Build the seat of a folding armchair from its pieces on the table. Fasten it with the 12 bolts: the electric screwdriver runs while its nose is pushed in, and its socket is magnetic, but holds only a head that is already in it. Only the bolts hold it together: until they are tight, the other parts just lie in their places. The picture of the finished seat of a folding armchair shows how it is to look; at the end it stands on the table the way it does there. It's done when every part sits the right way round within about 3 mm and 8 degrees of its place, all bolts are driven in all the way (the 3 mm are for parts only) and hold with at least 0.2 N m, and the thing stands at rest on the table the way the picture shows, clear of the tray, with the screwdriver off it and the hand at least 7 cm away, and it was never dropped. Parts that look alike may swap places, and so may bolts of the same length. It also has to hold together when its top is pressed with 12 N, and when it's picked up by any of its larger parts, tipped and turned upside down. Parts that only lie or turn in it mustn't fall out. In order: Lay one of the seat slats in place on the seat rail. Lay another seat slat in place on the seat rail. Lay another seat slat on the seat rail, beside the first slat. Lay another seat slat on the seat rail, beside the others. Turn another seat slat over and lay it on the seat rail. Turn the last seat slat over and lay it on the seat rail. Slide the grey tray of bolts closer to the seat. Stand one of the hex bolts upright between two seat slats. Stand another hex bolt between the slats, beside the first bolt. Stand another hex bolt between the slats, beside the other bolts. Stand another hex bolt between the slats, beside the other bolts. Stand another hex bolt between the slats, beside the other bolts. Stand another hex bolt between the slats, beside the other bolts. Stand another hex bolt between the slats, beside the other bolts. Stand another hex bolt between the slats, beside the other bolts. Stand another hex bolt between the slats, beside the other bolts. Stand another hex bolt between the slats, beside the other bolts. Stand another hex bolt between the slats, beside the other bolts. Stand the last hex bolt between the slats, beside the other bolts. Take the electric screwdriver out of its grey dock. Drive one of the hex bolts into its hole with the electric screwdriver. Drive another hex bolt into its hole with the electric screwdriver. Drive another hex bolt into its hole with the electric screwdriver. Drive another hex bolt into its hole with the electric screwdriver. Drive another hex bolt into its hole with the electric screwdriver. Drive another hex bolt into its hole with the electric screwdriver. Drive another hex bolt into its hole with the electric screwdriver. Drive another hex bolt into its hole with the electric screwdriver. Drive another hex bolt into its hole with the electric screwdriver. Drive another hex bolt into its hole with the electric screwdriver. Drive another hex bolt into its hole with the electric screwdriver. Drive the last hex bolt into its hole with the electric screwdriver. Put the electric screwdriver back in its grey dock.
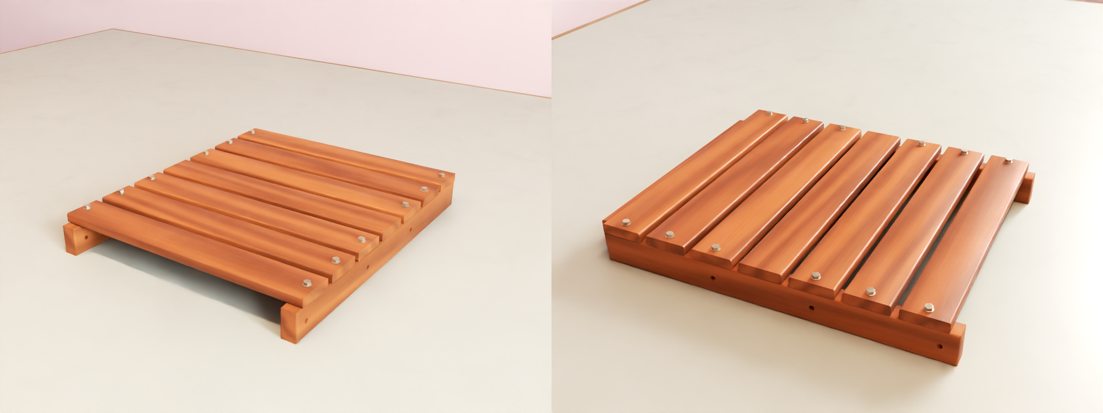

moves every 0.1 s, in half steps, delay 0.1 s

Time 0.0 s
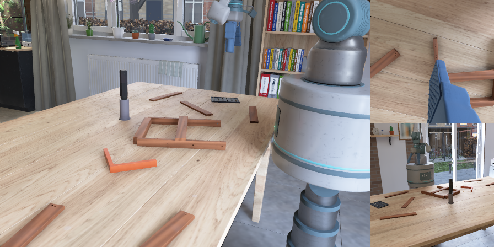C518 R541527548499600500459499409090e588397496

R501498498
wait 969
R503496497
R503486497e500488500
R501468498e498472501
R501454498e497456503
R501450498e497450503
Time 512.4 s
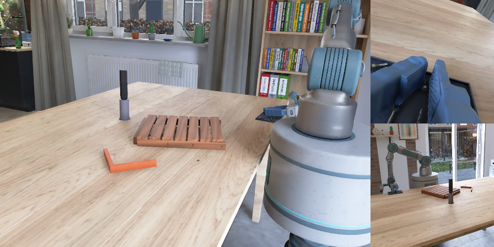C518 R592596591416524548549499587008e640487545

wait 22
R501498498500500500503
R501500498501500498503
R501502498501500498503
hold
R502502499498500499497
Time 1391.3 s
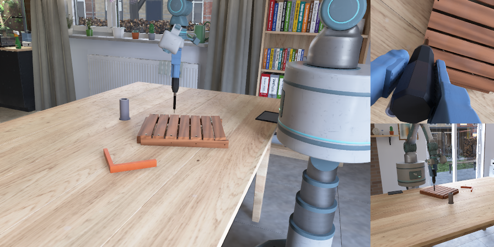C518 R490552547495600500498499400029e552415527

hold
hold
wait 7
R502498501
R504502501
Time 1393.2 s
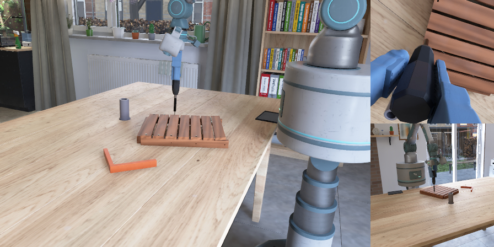C518 R491554547495600500498499400029e551416527

hold
R501498498
R502500499
R502504501
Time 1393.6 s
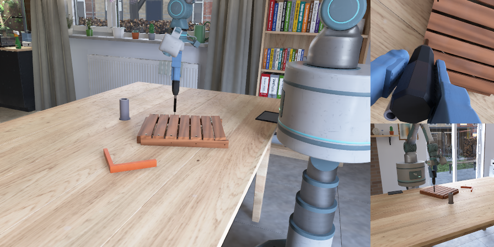C518 R491555547495600500498500400029e550416527

R502506501
R502506501
R502506501
R502504499
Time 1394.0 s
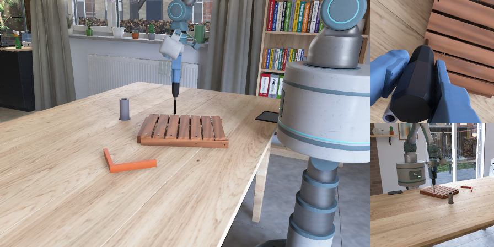C518 R491557547496600499498499400029e549417528

R502496499
hold
R502496501
hold
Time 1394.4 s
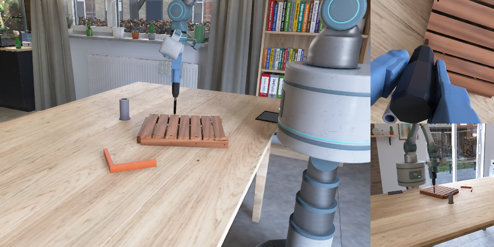C518 R491557547496600499498499400029e549417527

hold
hold
hold
hold
hold
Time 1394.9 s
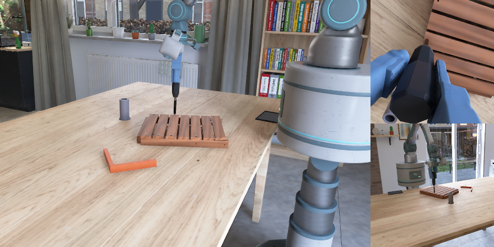C518 R491557547495600499498499400029e549417527

R502498501
R502502501
R502508501
R502508501
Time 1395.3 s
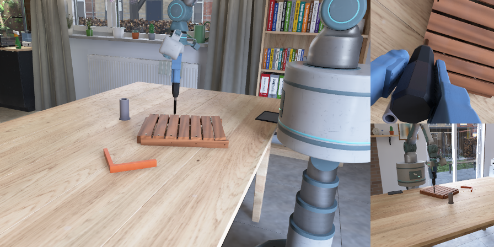C518 R491557547495600499498499400029e549418528

R502506501
R502506501
hold
R502506501
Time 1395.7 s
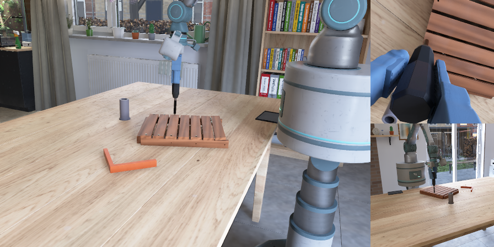C518 R491558547496600499498499400029e549418528

R502508501
hold
hold
R502508501
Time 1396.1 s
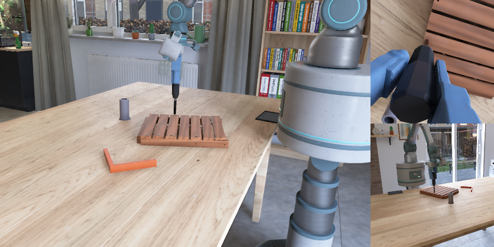C518 R491558547496600499498499400029e548418528

hold
hold
hold
R504508501
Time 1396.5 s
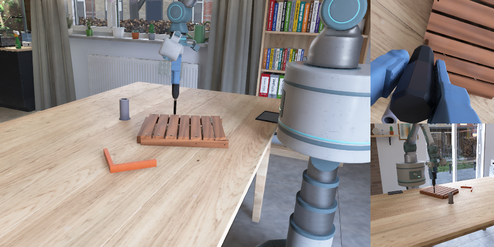C518 R491558547496600499498499400029e548418528

hold
hold
R502508501
hold
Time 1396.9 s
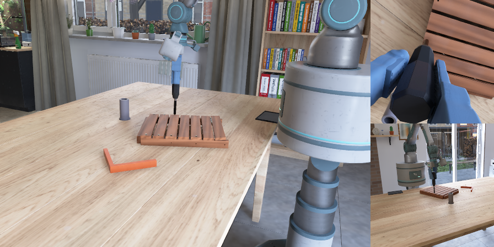C518 R491558547496600499498499400029e548418528

hold
hold
R504508501
hold
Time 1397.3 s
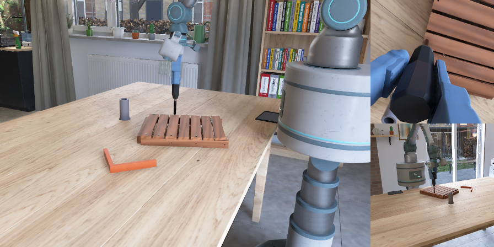C518 R491558547496600499498499400029e548418528

R502508501
hold
R502510501
hold
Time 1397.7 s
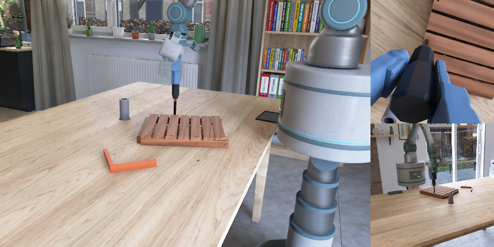C518 R491558547496600499498499400029e548419528

R504508501
hold
hold
R502508501
